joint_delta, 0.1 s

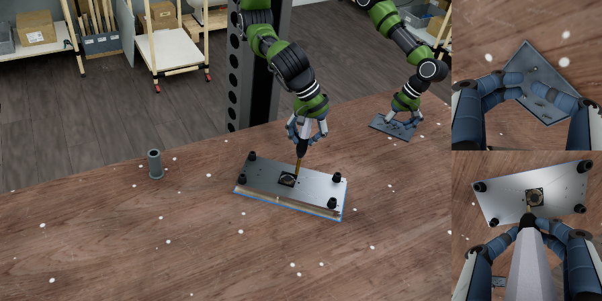R joints 25 6 100 32 -81 127, 525 -362 952, 1 0 -100, -86 -50 -1, 19, tips 0 -16 145, 12 20 146, -12 18 146. L joints -9 21 53 25 -87 60, 552 125 784, 12 17 -98, -57 -80 -21, 9, tips 0 14 129, 12 -13 131, -12 -12 131. Torso joints 743. Base. Camera 1071 -1044 1683, -59 44 -68, 59 81 2

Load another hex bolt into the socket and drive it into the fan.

R501499495504503497485t500528486i500475489m500476490 L500500500500500500499t500500500i500500500m500501500 B500500500
